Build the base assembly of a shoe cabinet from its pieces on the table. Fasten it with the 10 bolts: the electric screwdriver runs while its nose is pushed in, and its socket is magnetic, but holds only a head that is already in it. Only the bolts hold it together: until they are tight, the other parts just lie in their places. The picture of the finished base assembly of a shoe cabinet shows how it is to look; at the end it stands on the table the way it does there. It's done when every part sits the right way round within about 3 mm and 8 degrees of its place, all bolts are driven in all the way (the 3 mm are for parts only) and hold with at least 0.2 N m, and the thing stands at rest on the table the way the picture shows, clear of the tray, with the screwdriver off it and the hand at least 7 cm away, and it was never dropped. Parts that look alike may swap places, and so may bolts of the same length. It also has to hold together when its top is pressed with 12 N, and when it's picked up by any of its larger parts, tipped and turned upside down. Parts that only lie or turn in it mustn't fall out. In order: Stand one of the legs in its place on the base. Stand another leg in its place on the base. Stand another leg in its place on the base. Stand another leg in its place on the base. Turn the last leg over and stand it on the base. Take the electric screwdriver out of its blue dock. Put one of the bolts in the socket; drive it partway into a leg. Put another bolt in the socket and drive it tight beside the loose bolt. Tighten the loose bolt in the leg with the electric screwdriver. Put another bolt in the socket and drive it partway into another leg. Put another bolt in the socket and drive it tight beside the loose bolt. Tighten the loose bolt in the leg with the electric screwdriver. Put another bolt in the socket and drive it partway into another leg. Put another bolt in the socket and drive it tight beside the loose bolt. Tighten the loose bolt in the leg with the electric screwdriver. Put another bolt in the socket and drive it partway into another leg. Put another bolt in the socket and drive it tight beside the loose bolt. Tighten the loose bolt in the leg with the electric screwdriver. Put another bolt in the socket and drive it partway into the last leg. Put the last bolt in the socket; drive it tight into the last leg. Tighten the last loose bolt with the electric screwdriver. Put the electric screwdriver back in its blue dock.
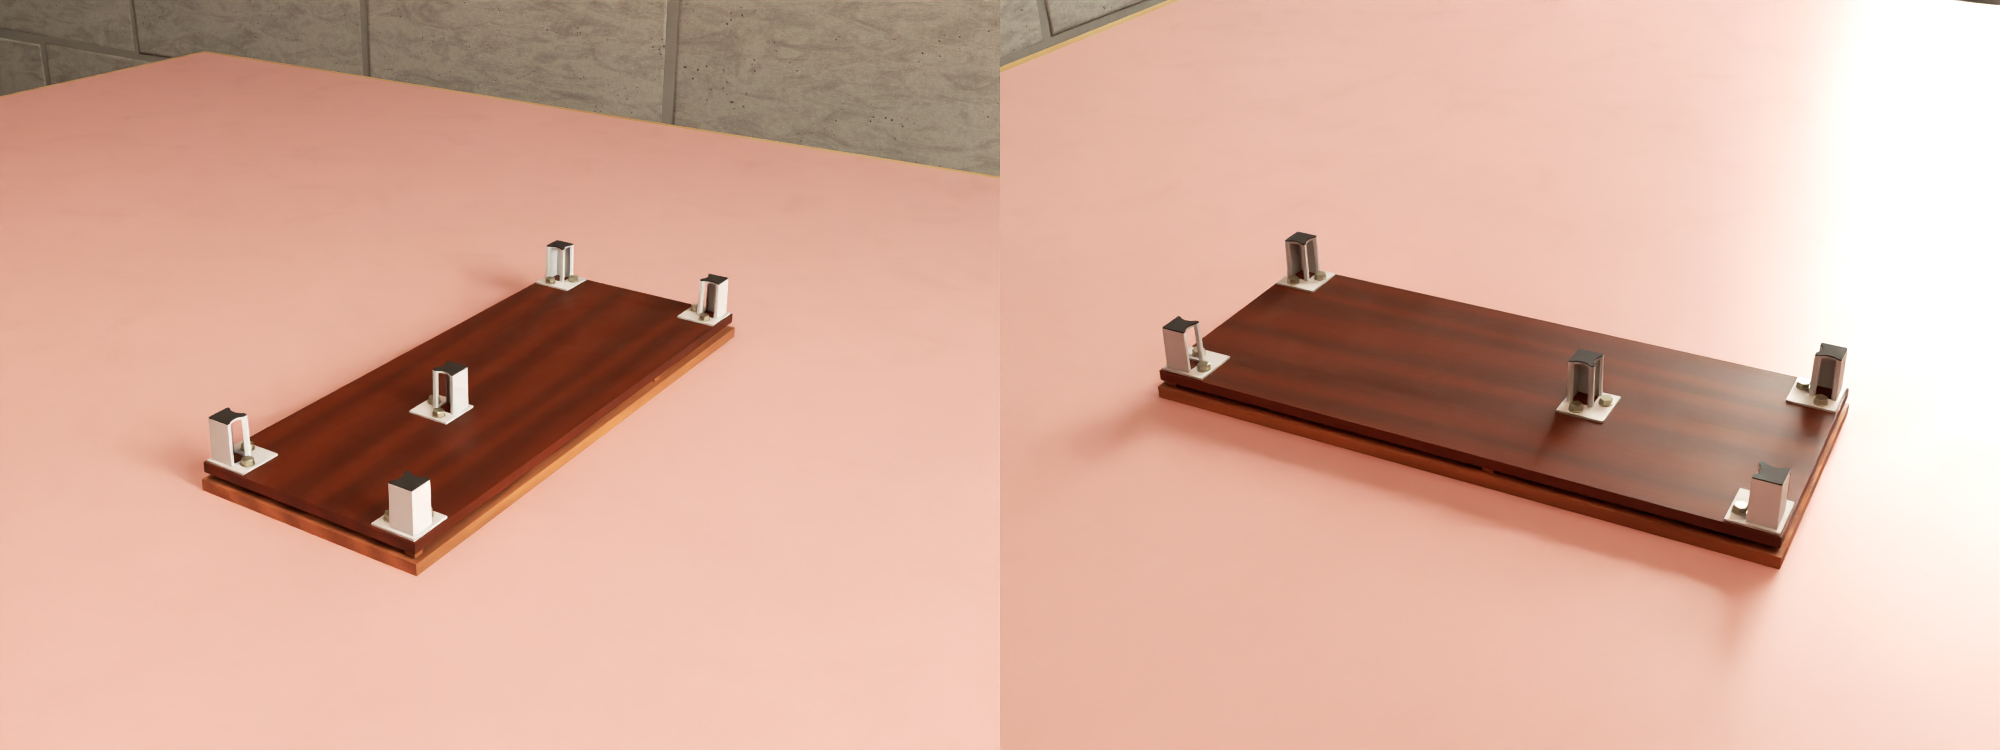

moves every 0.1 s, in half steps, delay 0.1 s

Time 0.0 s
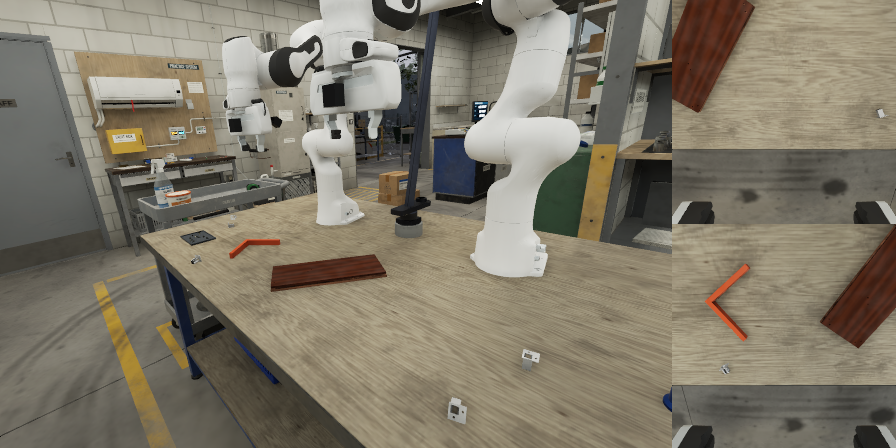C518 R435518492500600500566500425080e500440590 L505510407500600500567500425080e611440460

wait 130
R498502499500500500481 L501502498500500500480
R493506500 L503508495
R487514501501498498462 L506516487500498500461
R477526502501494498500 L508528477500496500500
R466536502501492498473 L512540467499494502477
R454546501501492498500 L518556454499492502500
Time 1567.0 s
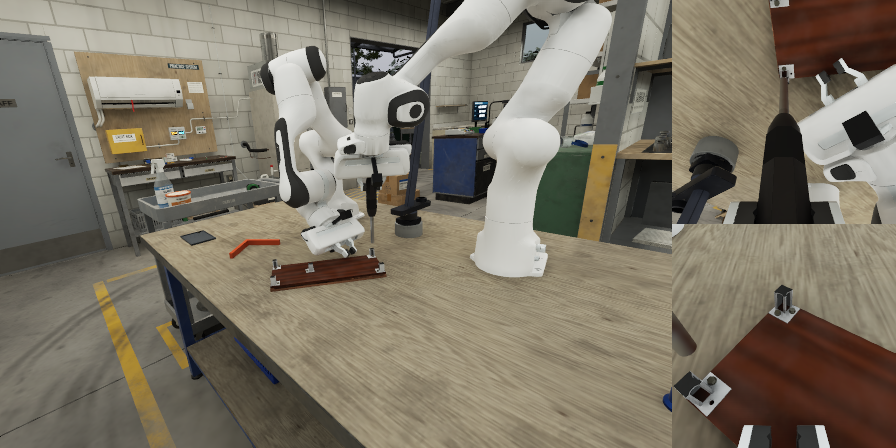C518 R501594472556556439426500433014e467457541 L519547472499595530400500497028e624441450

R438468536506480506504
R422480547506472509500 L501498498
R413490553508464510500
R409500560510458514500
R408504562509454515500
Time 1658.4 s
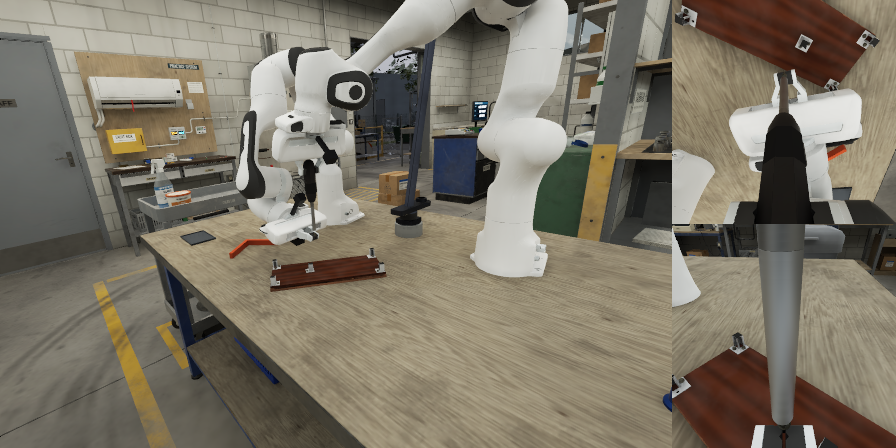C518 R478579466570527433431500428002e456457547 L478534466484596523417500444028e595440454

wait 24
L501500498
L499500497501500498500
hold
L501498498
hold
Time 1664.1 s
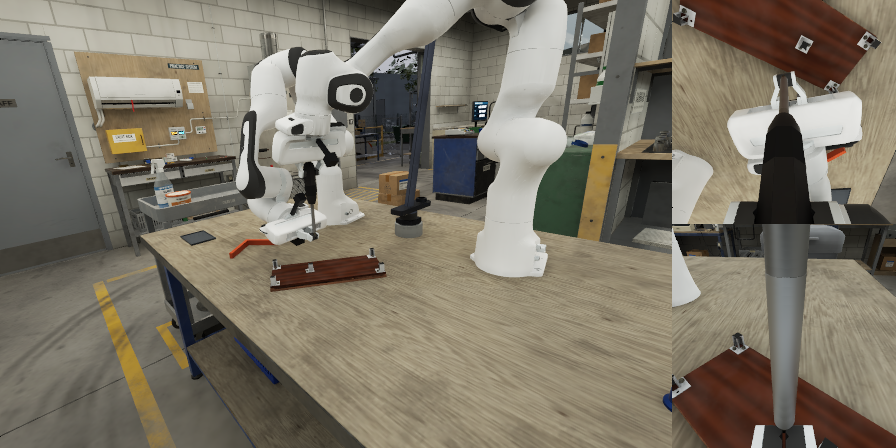C518 R478579466570527433431500428002e456457547 L478535466483596524418500443028e595440454

L500502500
L500502500
L500502500
hold
hold
R500498500
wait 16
L500500500500490500500
L500500500500476500500
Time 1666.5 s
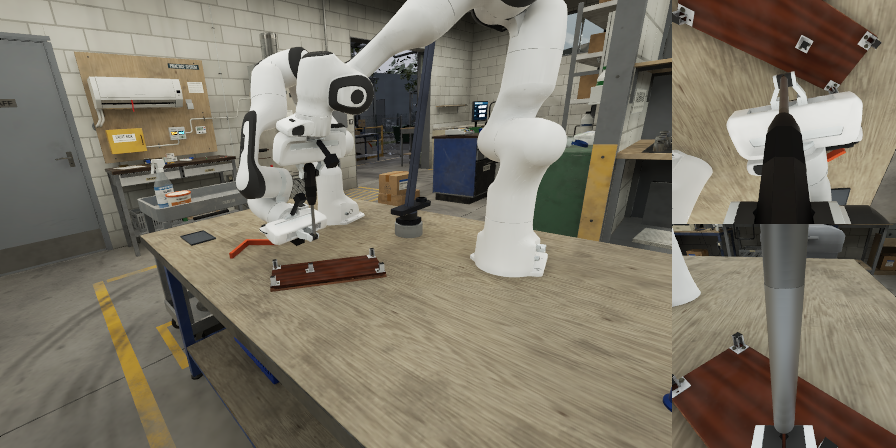C518 R478580466570527433431500428002e456457547 L478535466483596523418500443028e595440454

L500500500500464500500
L500500500501456498500
L500500500501450498500
L499500502501446498500
L499500502501444498500
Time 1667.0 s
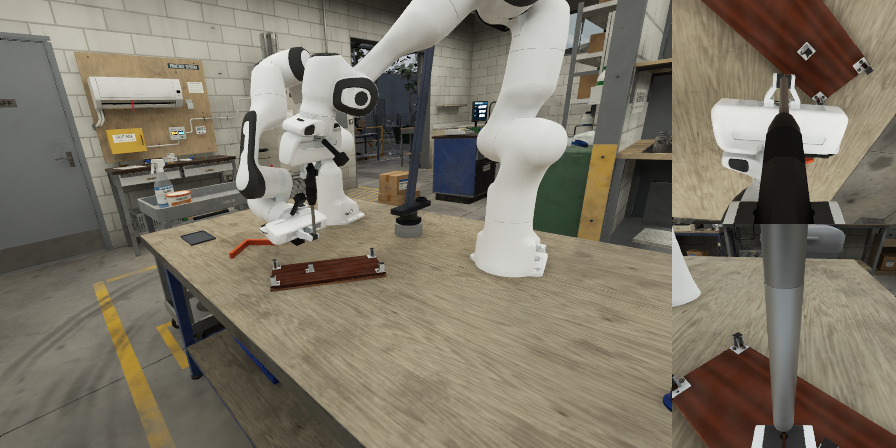C518 R478579466570527433431500428002e456457547 L478535466476596516446500416028e598440455

L500500500501444498500
L500500500501444498500
L500500500503444499500
L502500501503444499500
L502500501502446497500
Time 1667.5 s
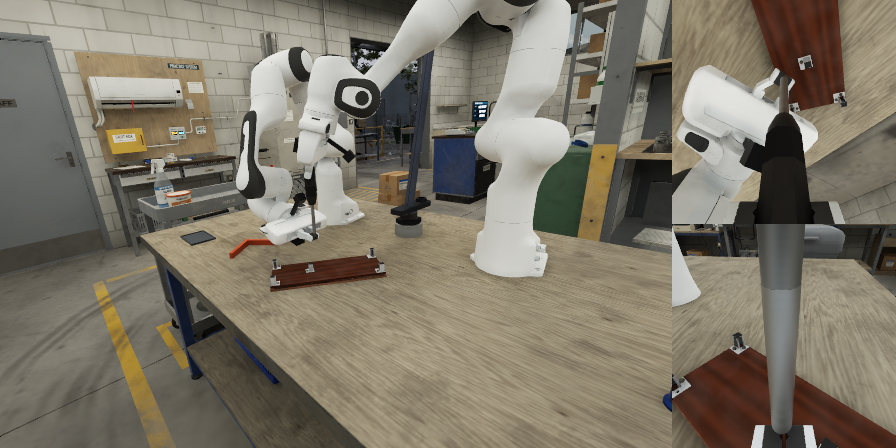C518 R478579466570527434431500428002e456457547 L478535466472596503495502400028e599440457

L500500500501466498500
R500500500 L498500499500496500500
L498500499500526500500
L500500500500546500500
L500500500499554502500
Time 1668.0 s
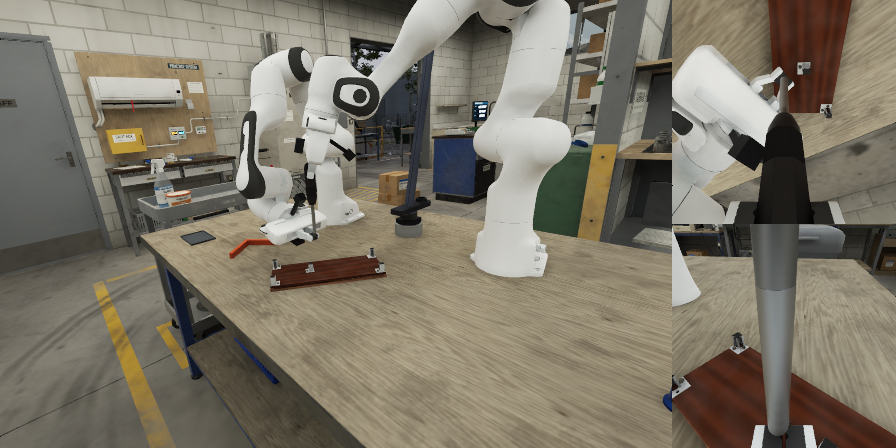C518 R478580466570527433431500428002e456457547 L478535466472596500507502400028e598440457

L500500500499556502500
R500498500 L500500500499558502500
L500500500499558502500
L500500500499558502500
L500500500499558502500
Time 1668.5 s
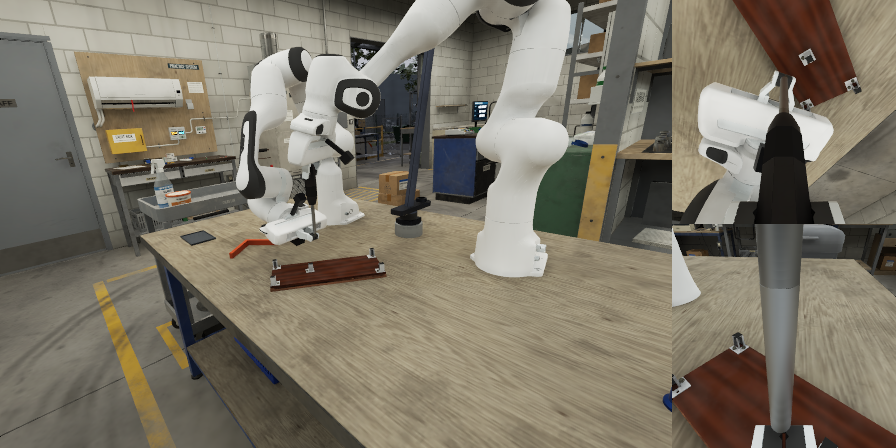C518 R478579466570527433431500428002e456457547 L478535466475596515451501413028e597440455

L500500500499556502500
L500500500499552502500
L500500500499534502500
L500500500500514500500
hold
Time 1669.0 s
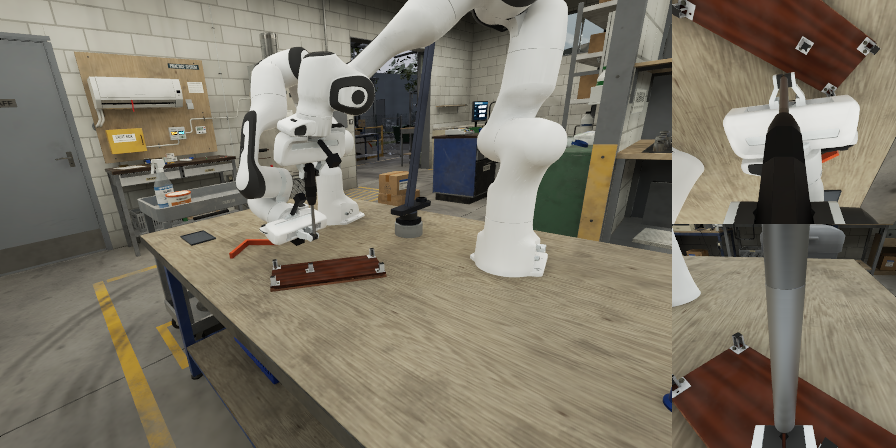C518 R478579466570527433431500428002e456457547 L478535466482596523420500440028e595440454

L500500500
hold
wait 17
L500498500
L501494498
L501486498
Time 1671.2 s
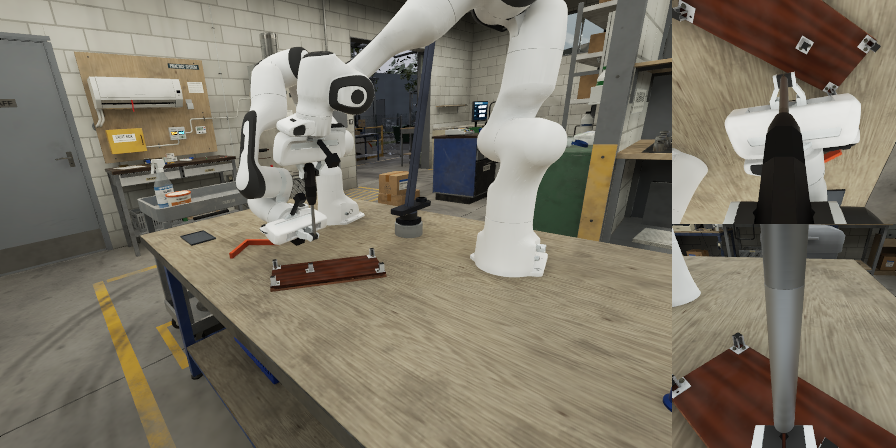C518 R478579466570527433431500428002e456457547 L478535466483596523420500441028e595440454

L500478500
L499478502
L498482499
R500502500
hold
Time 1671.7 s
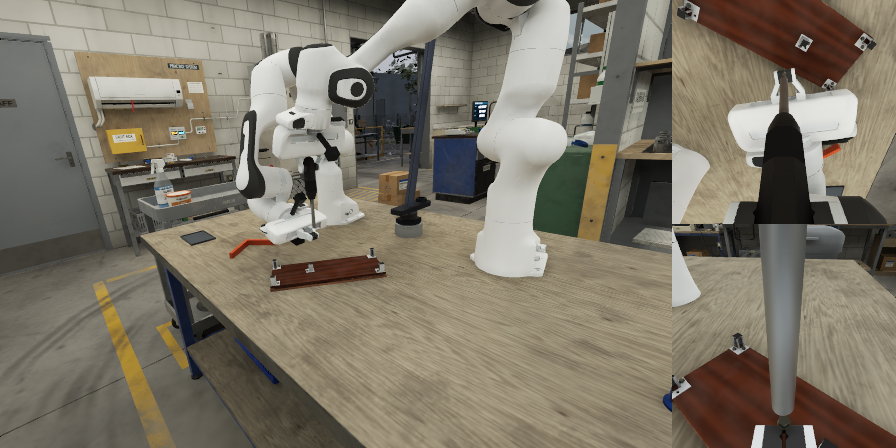C518 R478579466570527433431500428002e456457547 L478531466483596523420500441028e597440454

L500498500
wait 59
L500500500
L500508500
L499520497503500499500
L500522496
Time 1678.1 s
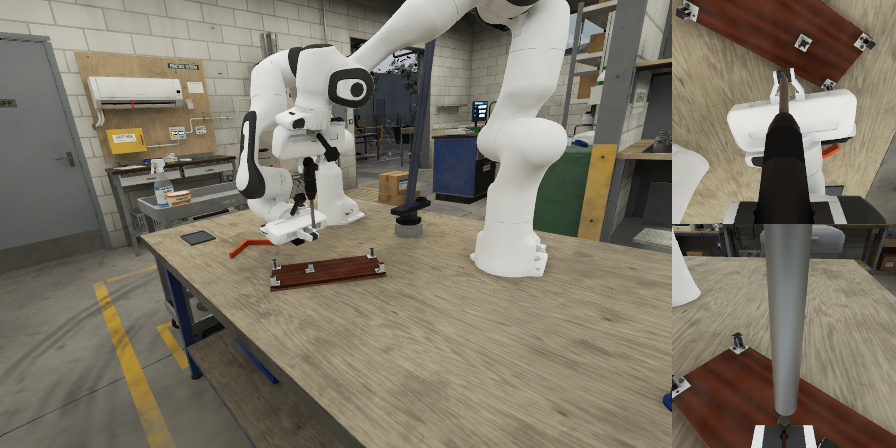C518 R478580466570527433431500428002e456457547 L478533466483596524420500441028e596440454

R500498500
hold
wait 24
L500500500
hold
L500502500503502499500
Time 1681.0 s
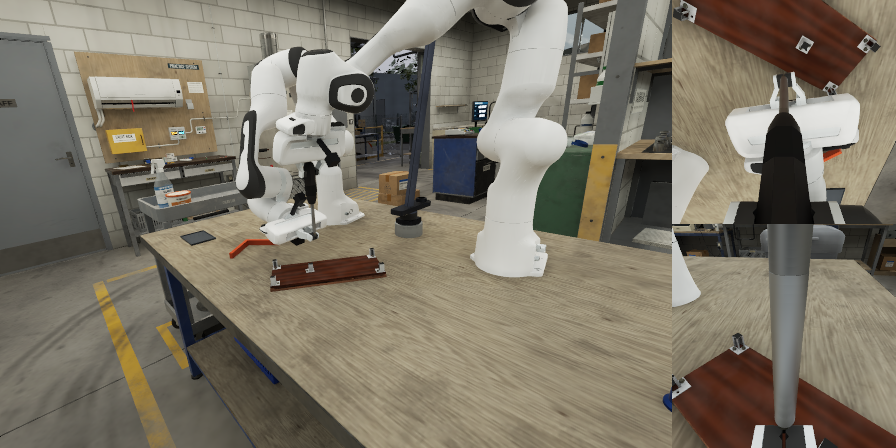C518 R478579466570527433431500428002e456457547 L478535465483596524420501441028e596440454

hold
L500502500
L500502500
hold
R500500500 L501502498
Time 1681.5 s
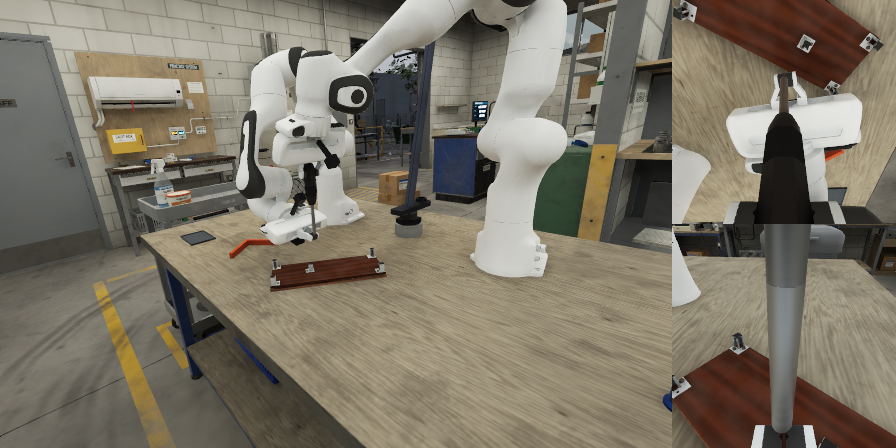C518 R478579466570527433431500428002e456457547 L478535465483595525419501441028e595440454

L500504500
hold
L500502500498500499500
hold
hold
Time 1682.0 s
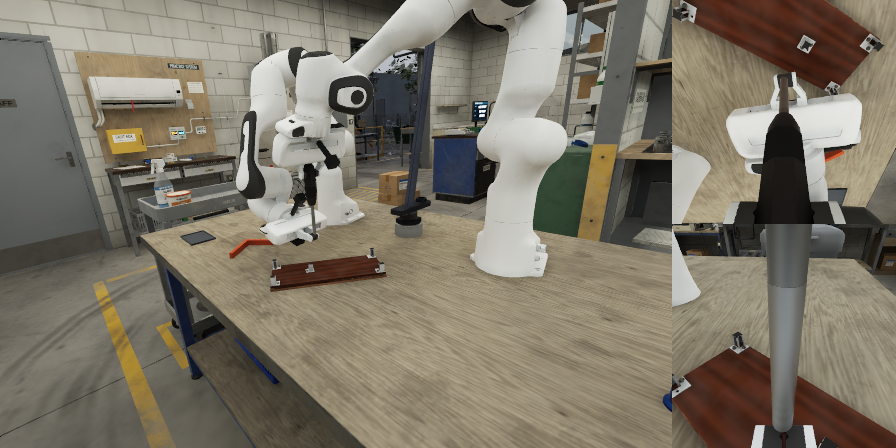C518 R478580466570527433431500428002e456457547 L478535465483595525419501441028e595440454

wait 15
L500502500500494500500
L500500500500482500500
L500500500501468498500
L500500500499458497500
L500500500499452497500
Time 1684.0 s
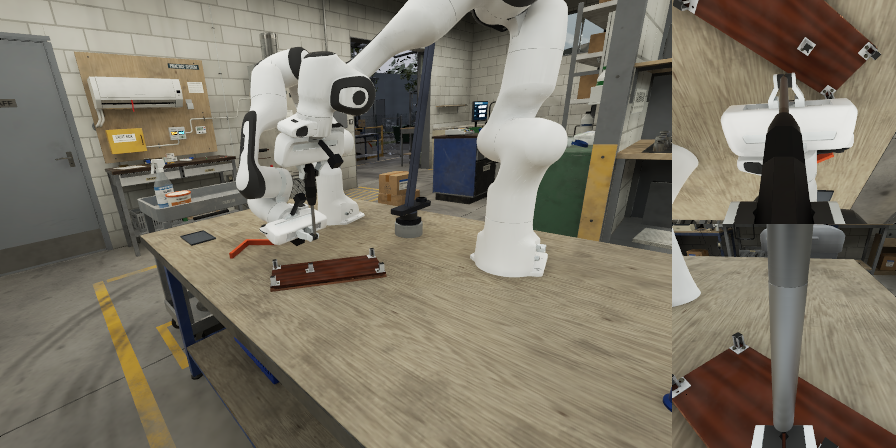C518 R478580466570527433431500428002e456457547 L478535465481595523427502431028e596440454

L500500500499448497500
L500500500501446498500
L500500500502444497500
L500500500502444497500
L500500500500444496500
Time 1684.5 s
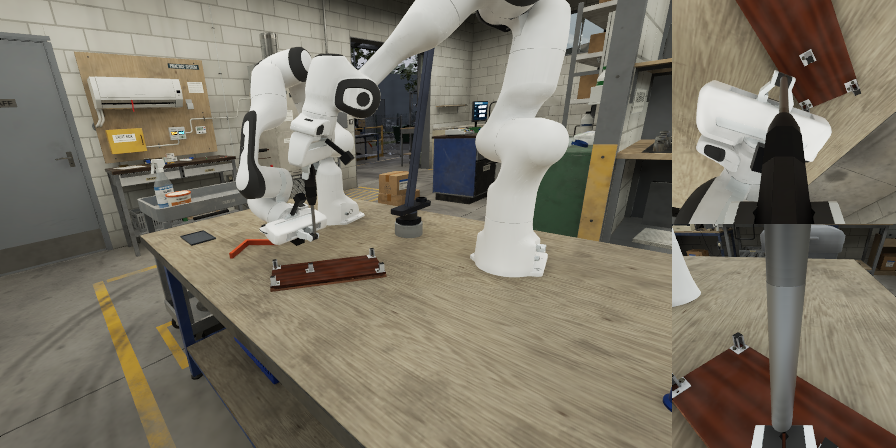C518 R478579466570527434431500428002e456457547 L478535465473596511473504404028e598440456

L502500501500444496500
L500500500501444498500
L499500502501456498500
L499500502500484500500
L498500499500514500500
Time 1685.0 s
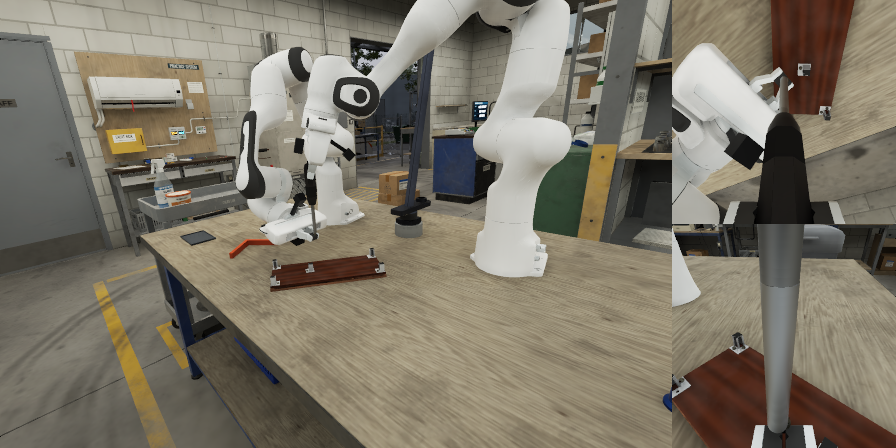C518 R477579466570527433431500428002e456457547 L478535465473596500517504402028e598440457

L500500500502538501500
L500500500501552503500
L500500500500558504500
L500500500499558502500
L500500500499558502500
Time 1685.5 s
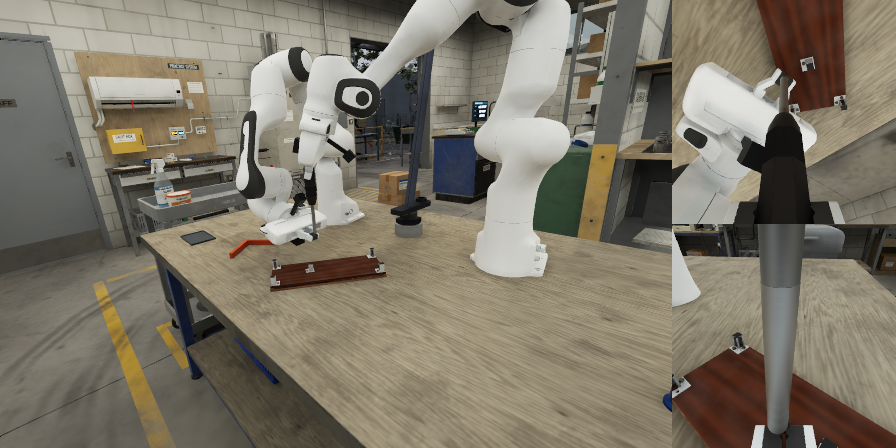C518 R477579466570527433431500428002e456457547 L478535465473596510478504403028e598440456

L500500500499558502500
L500500500501558503500
L500500500501556503500
L500500500499552502500
L500500500499542502500
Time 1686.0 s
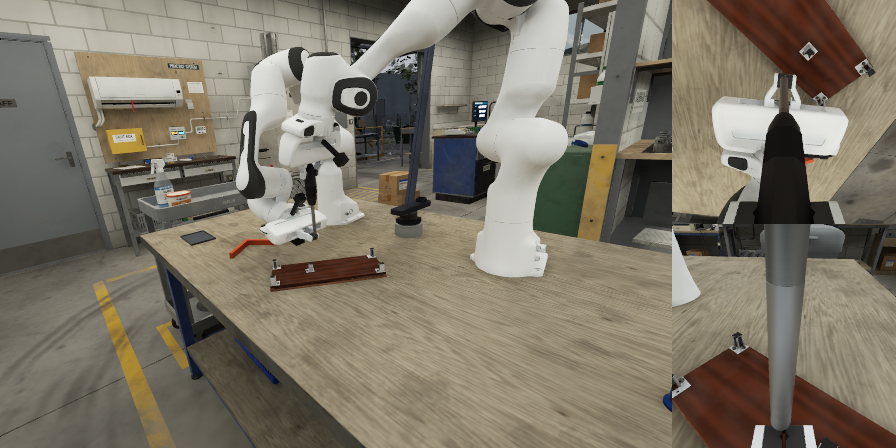C518 R478580466570527433431500428002e456457547 L478535465479595521435503424028e596440455

L500500500499524502500
hold
hold
hold
hold
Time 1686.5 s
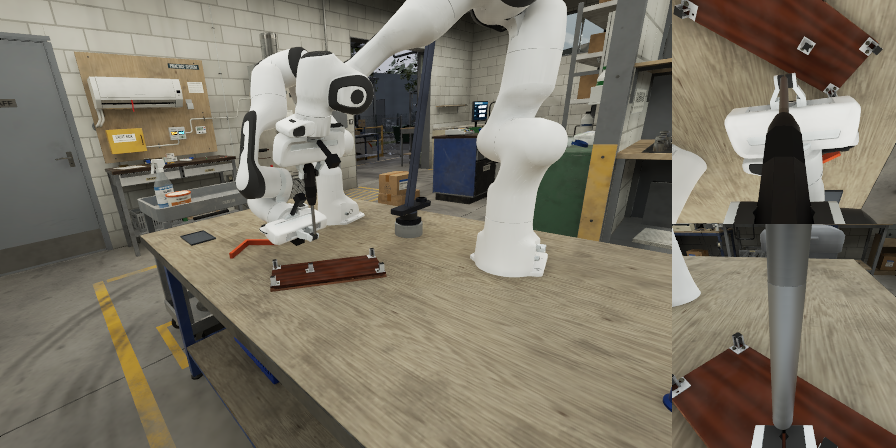C518 R478579466570527433431500428002e456457547 L478535465483596524421501439028e595440454

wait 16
L500498500
L500494500
L500488500
L500480500499500502500
L500478500
L500482500499500502500
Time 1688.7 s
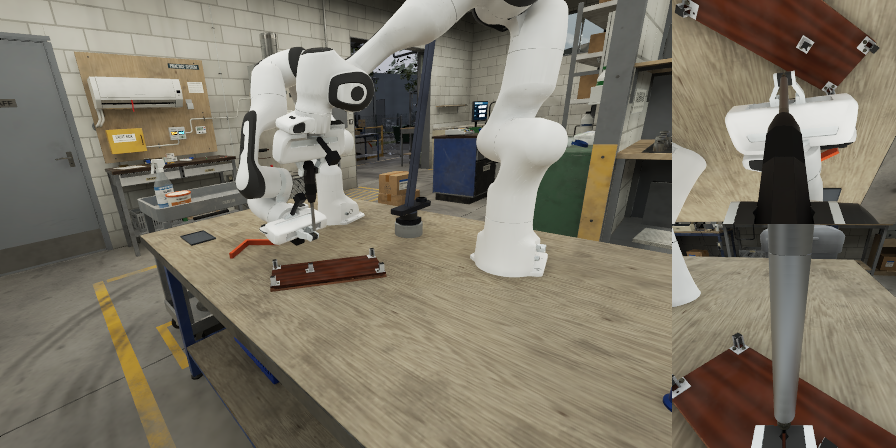C518 R477579466570527433431500428002e456457547 L478532465482596524421501439028e597440454

L501488498499500502500
hold
hold
hold
L500498500
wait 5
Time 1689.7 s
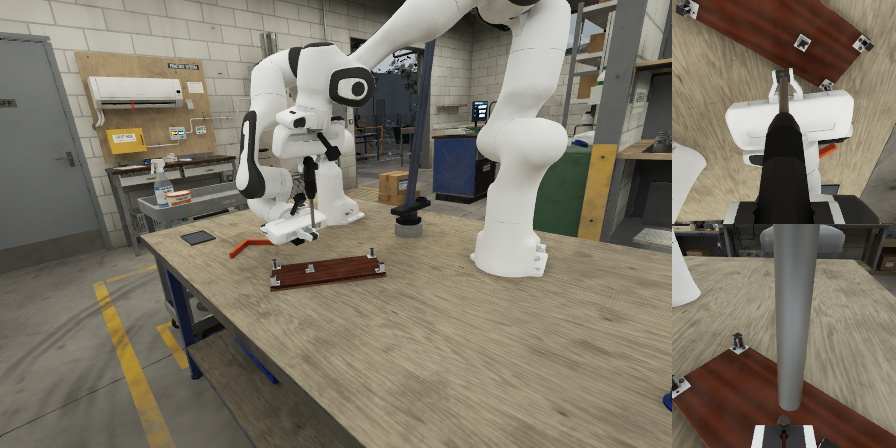C518 R478579466570527433431500428002e456457547 L478531465482596523421500439028e598440454

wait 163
L502504501
L502514504499500502500
L504520505
L503514502
L502504501
hold
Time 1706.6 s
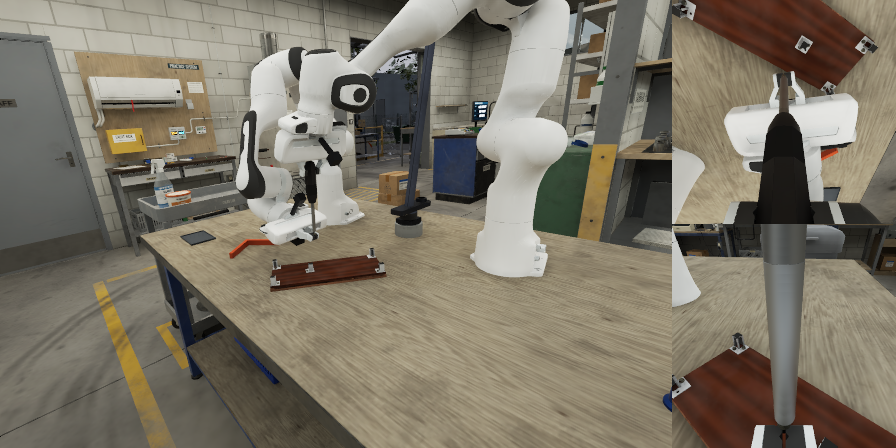C518 R478579466570527433431500428002e456457547 L478534466481595523421499439028e597440455

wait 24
L500500500
L500502500
L500504500
L500504500
hold
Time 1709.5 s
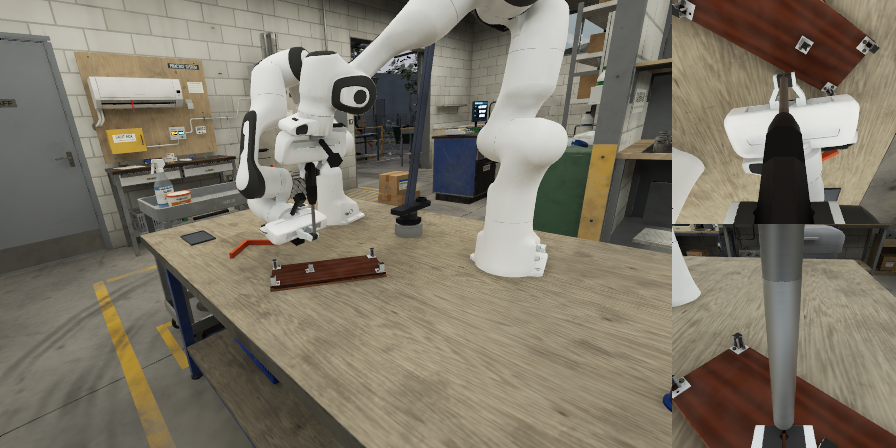C518 R478579466570527433431500428002e456457547 L478535466481596523421499439028e596440455

L500500500
L500500500
L500502500502500501500
hold
hold
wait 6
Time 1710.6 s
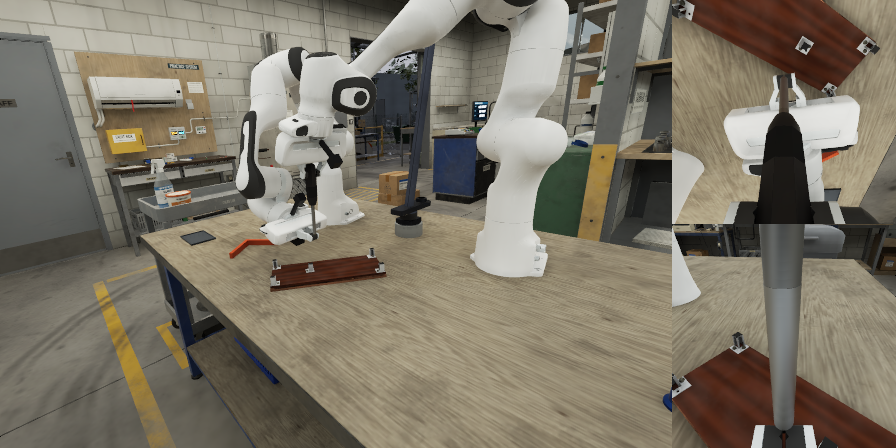C518 R477580466570527433431500428002e456457547 L478536466481595523421499439028e596440455

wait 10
L500500500502498501500
L500500500502490501500
L500500500502482501500
L500500500500478500500
L500500500501478498500
L498500499503478499500
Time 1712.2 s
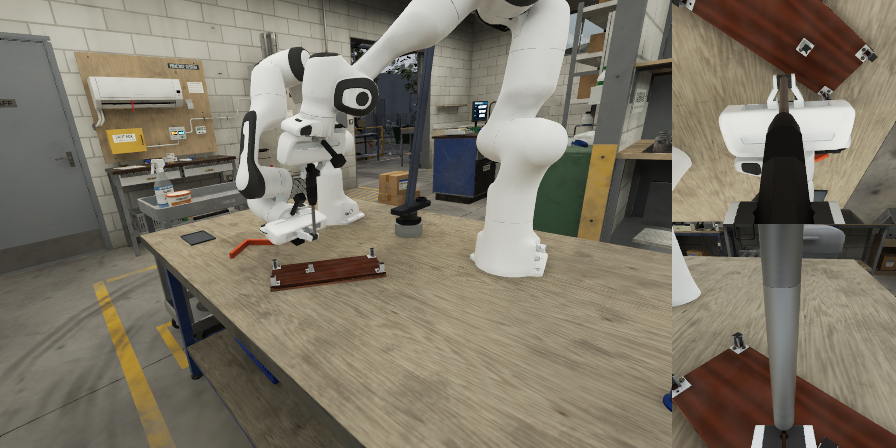C518 R478579466570527433431500428002e456457547 L478535466478595520430499429028e597440455

L500500500502478501500
L499498502500478500500
L501500503500478500500
L500500500503478499500
L500500500503478499500
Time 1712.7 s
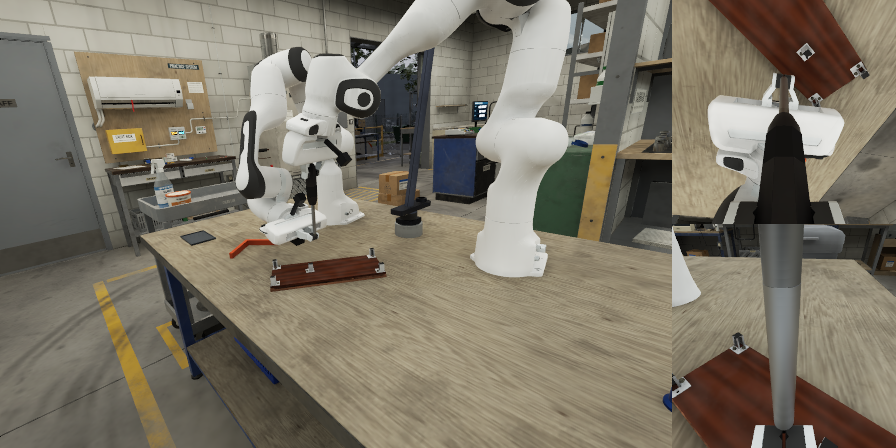C518 R478579466570527434431500428002e456457547 L478535466474595516446499416028e599440456

L500500500503478499500
L500500500502480501500
L500500500503480499500
L499500502501478498500
L499500502501478498500
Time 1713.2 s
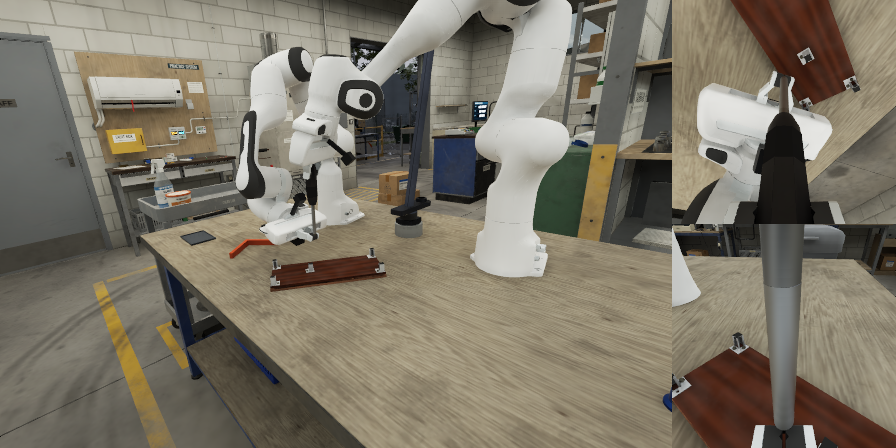C518 R477579466570527433431500428002e456457547 L478535466472595512462501407028e599440456

L500500500503478499500
L500500500503478499500
L501500503502478501500
L501498503503480499500
L500498500503480499500
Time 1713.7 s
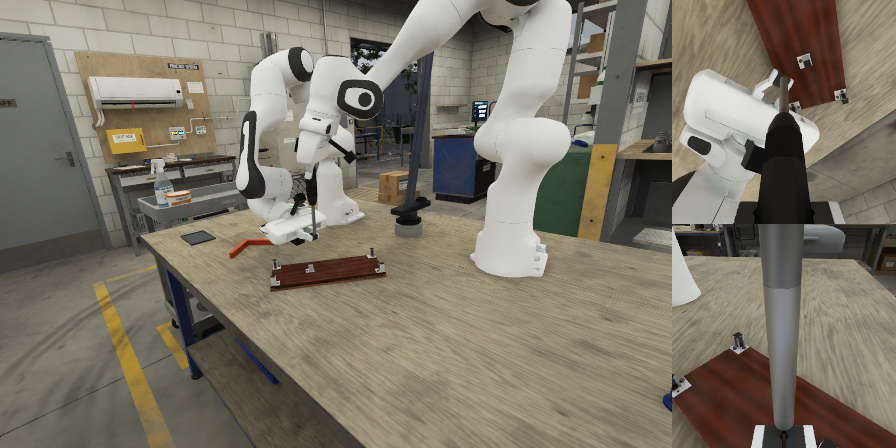C518 R477579466570527434431500428002e456457547 L478536466471595506482501402028e600440457

L499500502503478499500
L500500500503478499500
L500500500503478499500
L500500500503478499500
L501500503503478499500
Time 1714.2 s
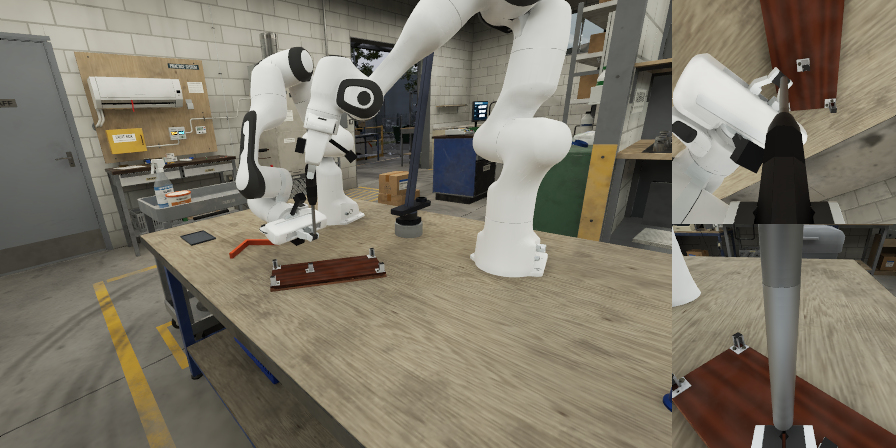C518 R478579466570527433431500428002e456457547 L478535466470595500505502400028e600440458

L500498500503478499500
L499498502503480499500
L499500502503484499500
L500500500503498499500
L500500500500514500500
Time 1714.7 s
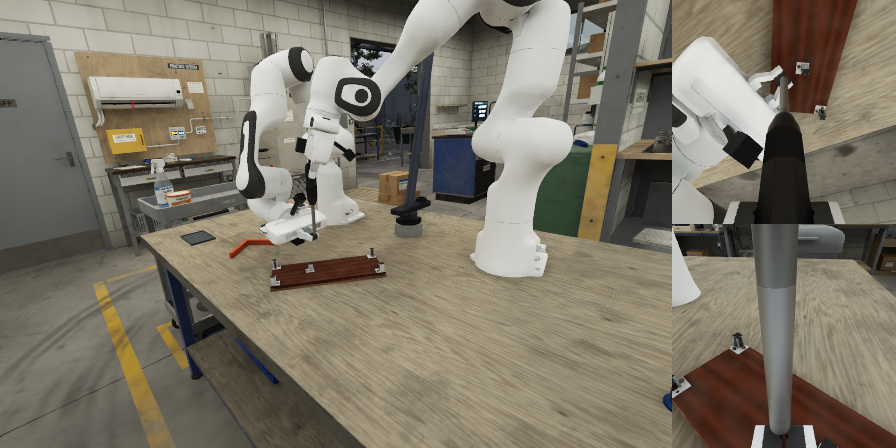C518 R477579466570527433431500428002e456457547 L478535466471596496522503403028e599440458

L500500500499526502500
R500500500 L500500500499532502500
L500500500499538502500
L500500500499540502500
L500500500497540501500
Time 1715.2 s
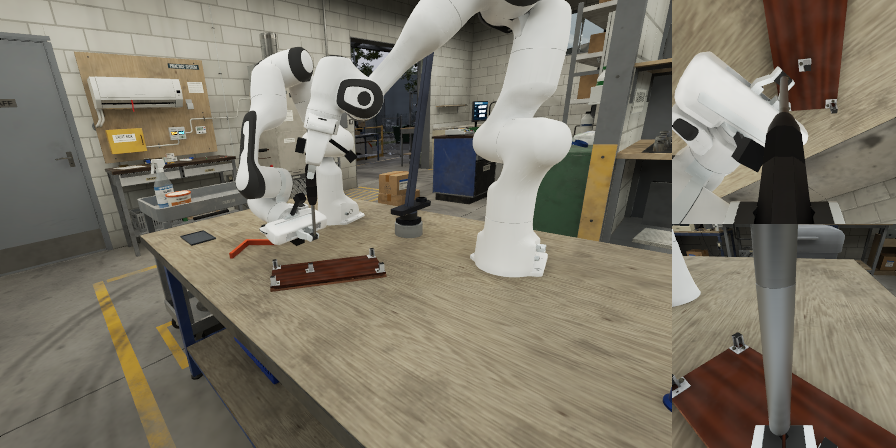C518 R478580466570527433431500428002e456457547 L478535466470595504494502400028e600440457

L500500500498538499500
R500498500 L502500501500538500500
L502498501499540502500
L502498501499540502500
L500498500500540500500
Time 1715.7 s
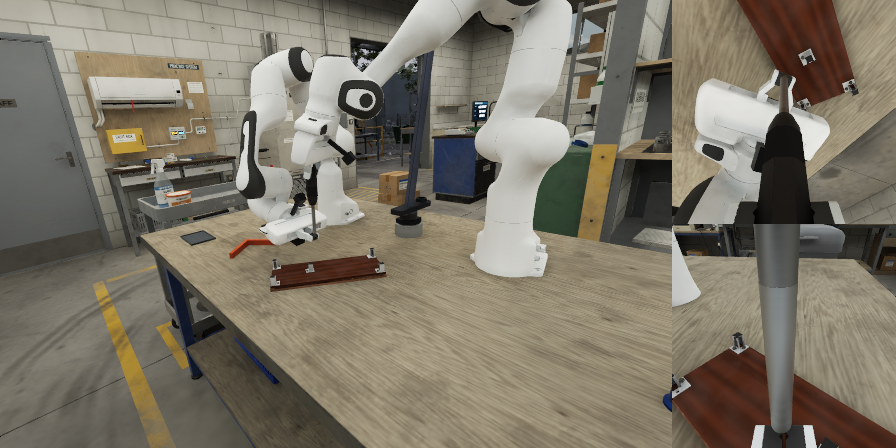C518 R478579466570527433431500428002e456457547 L479535466472595512462501408028e599440456

L500500500500540500500
L500500500499538502500
L500500500499536502500
L500500500499532502500
L499500502498528499500
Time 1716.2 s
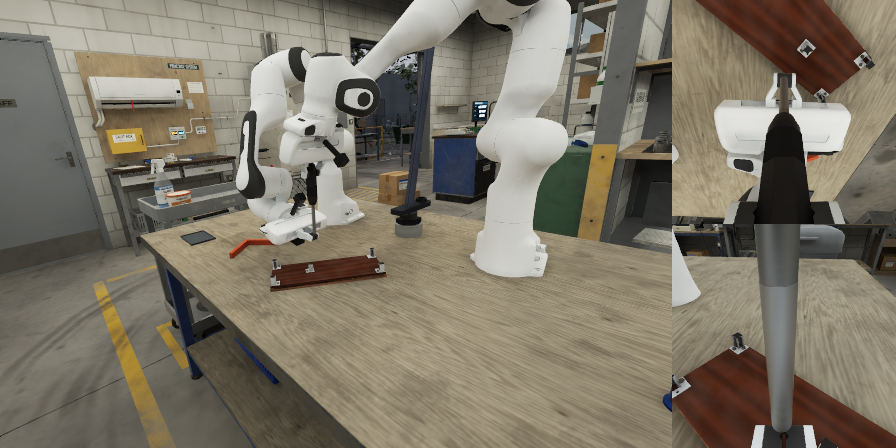C518 R477579466570527433431500428002e456457547 L479535466477595521431499427028e598440455

L498500499500520500500
L498500499500510500500
hold
hold
hold
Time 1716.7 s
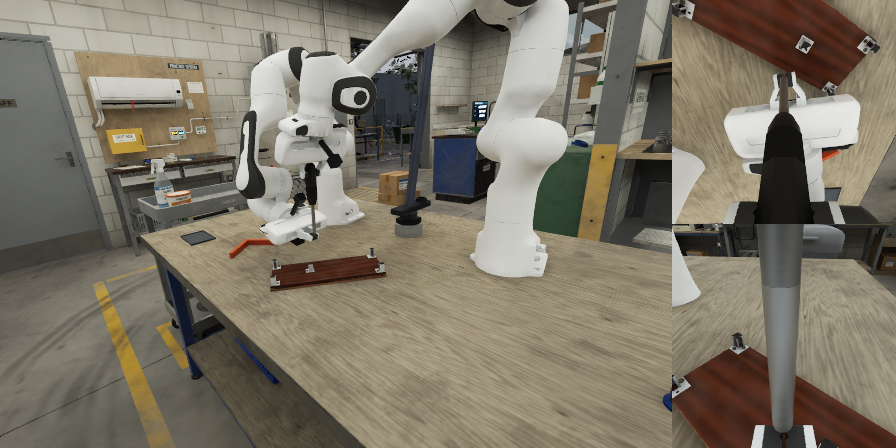C518 R478579466570527433431500428002e456457547 L478535466481595523421499439028e596440455

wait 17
L500498500
L500494500
L500486500
L500480500
L500480500
L500484500
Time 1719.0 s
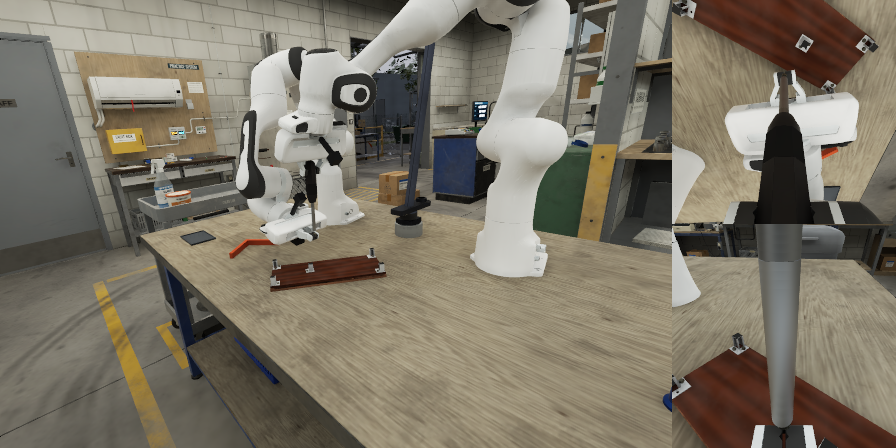C518 R478579466570527433431500428002e456457547 L478533466481595523421499438028e598440455

R500502500 L500490500
hold
hold
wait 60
L501502498
L499512497501500498500
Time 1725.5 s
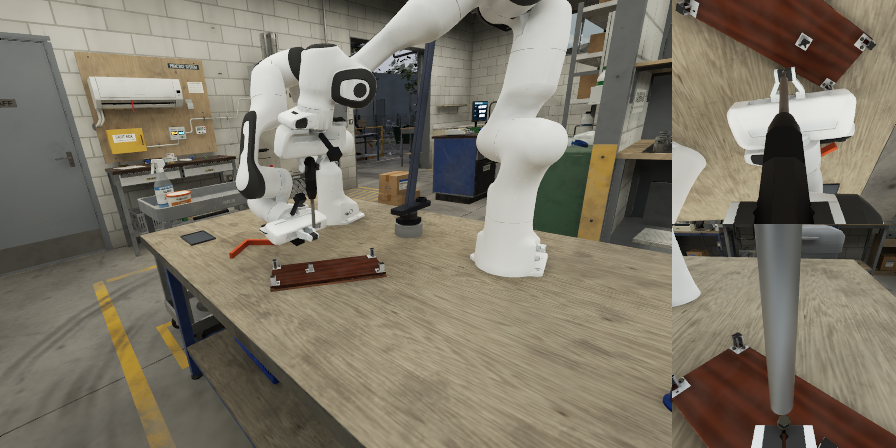C518 R478580466570527433431500428002e456457547 L478531466481595523421499439028e598440455

L498520496
L498516499
R500498500
hold
hold
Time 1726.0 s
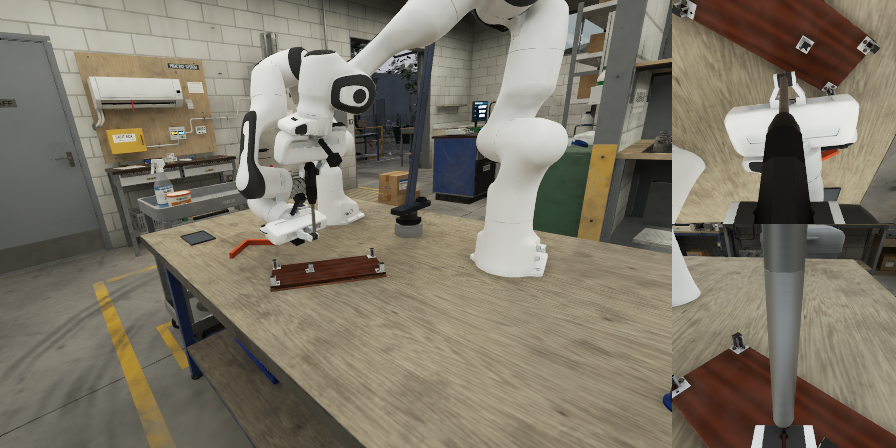C518 R478579466570527433431500428002e456457547 L478535466481595524421500438028e596440455

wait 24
L500500500499500502500
L499502502
L499502502
L500502500
L500502500
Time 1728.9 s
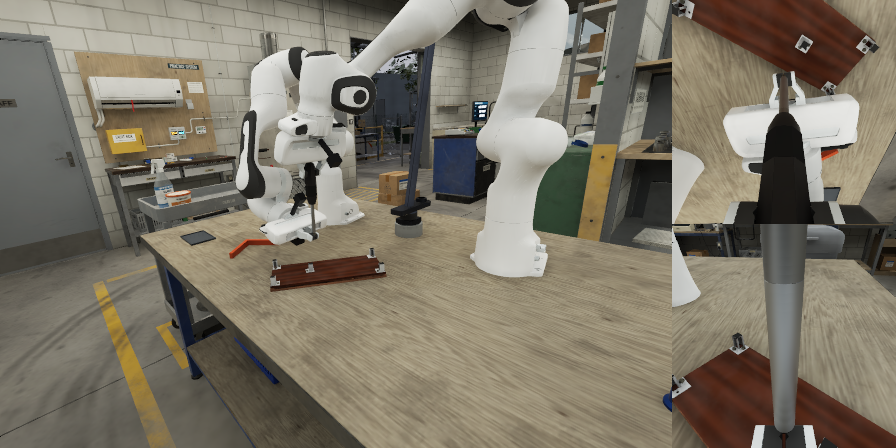C518 R478579466570527433431500428002e456457547 L478535466481595523421499439028e596440455

hold
L500502500
L500502500
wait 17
L500500500500494500500
L500500500500484500500
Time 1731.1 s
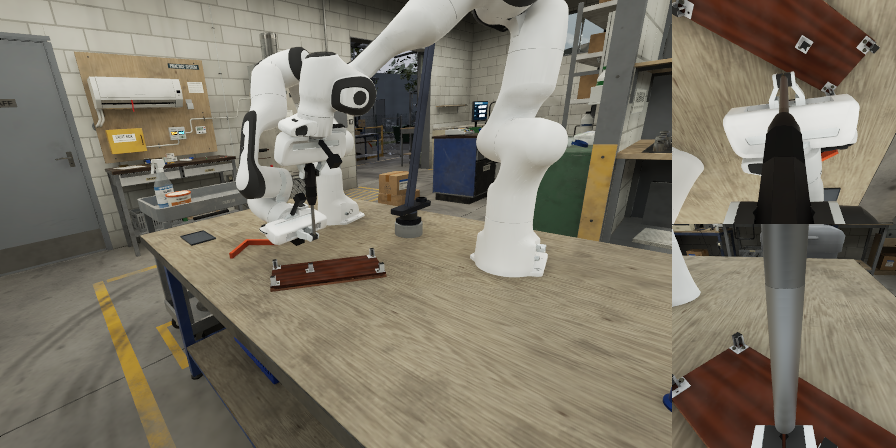C518 R478580466570527433431500428002e456457547 L478535466481595523421499438028e596440455

L500498500500480500500
L500500500501478498500
L500500500501478498500
L500500500500478500500
L500500500500478500500
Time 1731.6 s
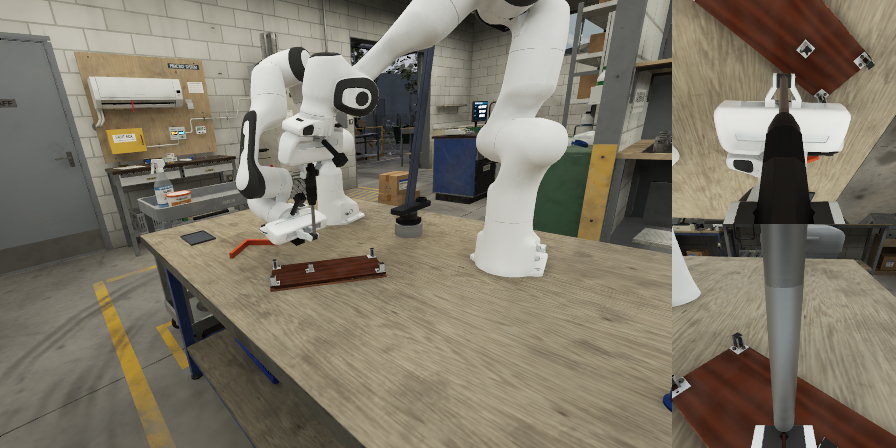C518 R478579466570527433431500428002e456457547 L478535466477595519435500424028e597440455

L500498500500478500500
L500500500501478498500
L500500500501480498500
L500500500501480498500
L500498500502478501500
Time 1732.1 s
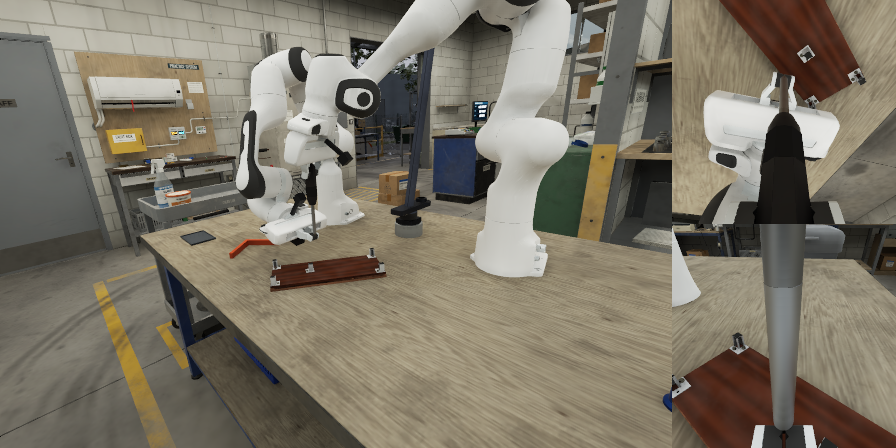C518 R478579466570527433431500428002e456457547 L478535466474596514453500412028e598440456

L499498502502478501500
R500500500 L500498500503478499500
L500498500501478498500
L500498500503478499500
L500500500500480500500
